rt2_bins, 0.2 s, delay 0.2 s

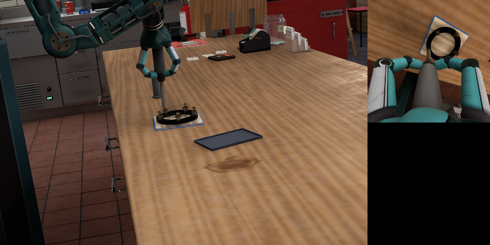R 333 277 891, 1 2 -100, 36 -93 -2, 25, tips 0 -22 135, 17 10 136, -17 10 135. Base. Camera 995 -1219 1194, -36 89 -27, 93 35 -11

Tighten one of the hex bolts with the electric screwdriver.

0 128 128 127 128 128 128 238 128 128 128 128 128 128 128 128 128 128 128 128
